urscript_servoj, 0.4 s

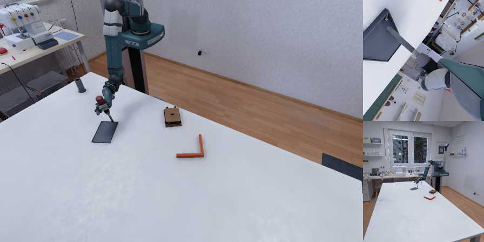R joints 72 61 98 -66 -82, 244 -683 138, -33 -93 -14, 94 -34 7, 0, tips 35 65 102, 20 40 65, 6 40 64. Torso joints 641. Base. Camera 942 -1101 780, -31 63 -71, 89 46 2
servoj([1.2635, 1.0715, 1.7136, -1.1513, -1.4291])
rq_move(255)
set_thumb([0.035, 0.065, 0.102])
set_index([0.020, 0.040, 0.065])
set_middle([0.006, 0.040, 0.064])
set_torso([0.641])
set_base([0.000, 0.000, 0.0000])

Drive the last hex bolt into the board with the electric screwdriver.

servoj([1.3076, 1.0459, 1.6334, -0.8471, -1.2253])
set_thumb([0.034, 0.066, 0.102])
set_index([0.021, 0.049, 0.058])
set_middle([0.006, 0.046, 0.059])
set_base([0.000, 0.000, -0.0002])
